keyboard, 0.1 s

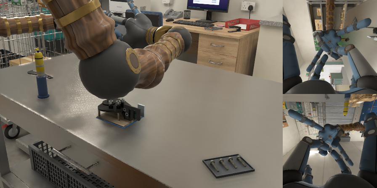R -106 189 1077, -77 0 64, -46 -70 -55, 13, tips 0 -16 163, 134 0 167, 0 16 162, -133 0 168. L -108 189 1082, 78 0 -63, -44 71 -55, 25, tips 0 23 179, 146 0 157, 0 -22 179, -146 0 157. Base. Camera 488, 0 37 93, 100 -1 0

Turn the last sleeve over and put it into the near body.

R> x4
